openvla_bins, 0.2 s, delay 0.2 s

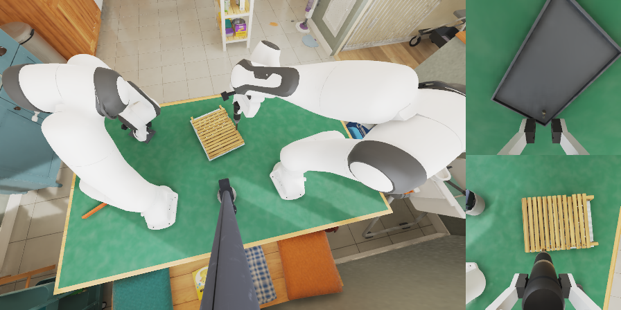R 21 -228 734, -37 47 80, -39 -86 33, 36. L -538 -156 968, 0 36 93, -19 -91 36, 19. Camera 887, 0 -36 -93

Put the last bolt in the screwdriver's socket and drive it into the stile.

128 128 128 128 128 128 0 128 128 128 128 128 128 60
